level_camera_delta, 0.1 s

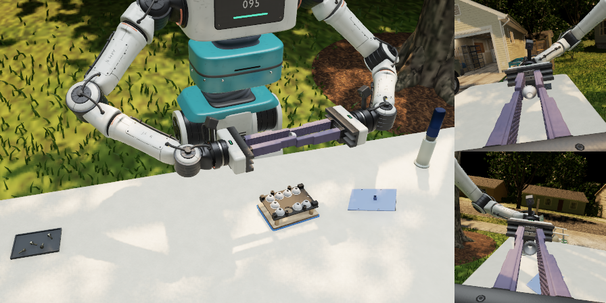R 149 604 866, 94 -1 35, 35 0 -94, 24. L 172 609 874, -94 2 -35, -35 1 94, 30. Base. Camera 831, 0 60 80, 100 0 0

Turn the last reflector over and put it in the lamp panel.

R501500500500500500497 L500500500500500500497
